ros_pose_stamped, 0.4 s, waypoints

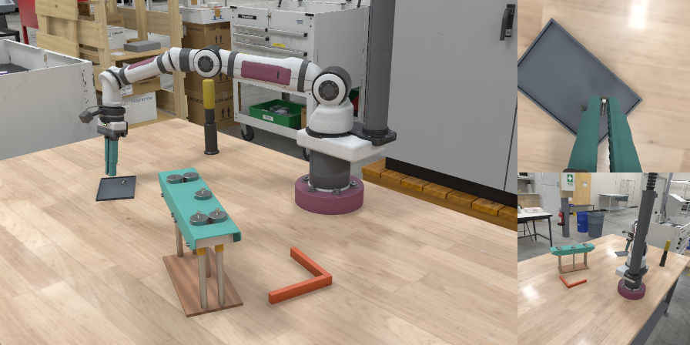R 336 -482 39, 16 3 -99, 5 -100 -3, 8. Camera 1021 874 600, -62 -69 -36, -74 67 -2
pose: {position: {x: 0.3360, y: -0.4824, z: 0.0391}, orientation: {x: -0.996, y: -0.026, z: -0.081, w: 0.015}}
gripper: {position: 0.0083}

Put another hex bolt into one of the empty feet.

pose: {position: {x: 0.3743, y: -0.3659, z: 0.1334}, orientation: {x: -0.962, y: -0.165, z: -0.142, w: 0.162}}
gripper: {position: 0.0003}
